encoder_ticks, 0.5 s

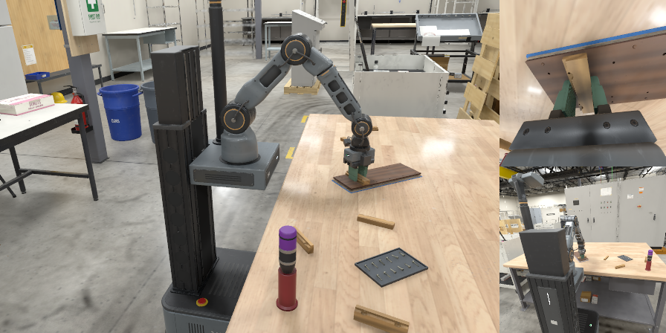R joints 0 35 109 0 36 54, 496 2 29, 0 0 -100, 81 59 0, 27. Torso joints 432. Base. Camera 449 -1355 616, -23 89 -38, 97 24 -3
2043,2451,3287,2044,2453,2665,27,432,0,0,2048

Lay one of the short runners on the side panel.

2043,2451,3288,2044,2454,2666,38,432,0,0,2048
